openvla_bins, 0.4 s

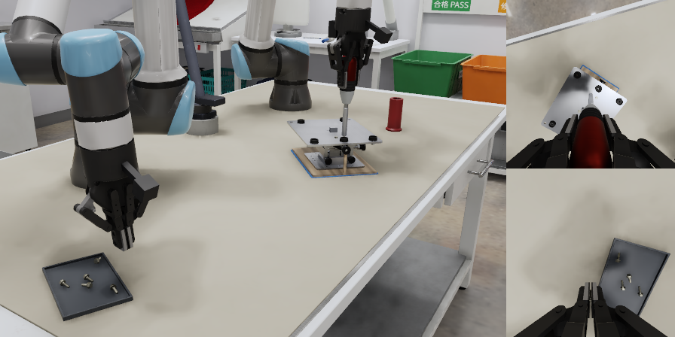R -197 98 795, 5 92 39, -69 32 -65, 2. L 215 -207 1186, 0 93 36, -74 24 -63, 38. Camera 433, 0 -94 -34

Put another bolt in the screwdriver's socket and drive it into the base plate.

170 100 177 180 164 144 0 128 129 128 128 128 128 84
